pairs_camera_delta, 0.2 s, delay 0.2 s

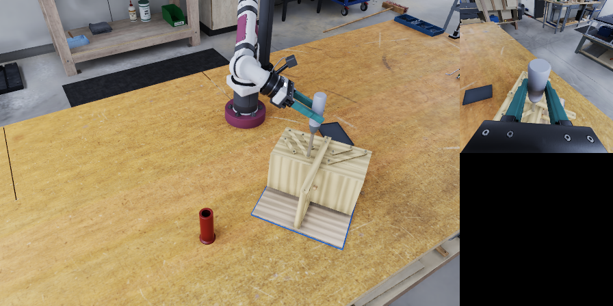R 242 -105 954, 85 48 21, -19 66 -73, 33. Camera 880, 1 -74 -67

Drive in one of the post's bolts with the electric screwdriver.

position x=+0 y=+3 z=+2 rotation rx=+0.2 ry=+0.0 rz=+0.0 grip=-33
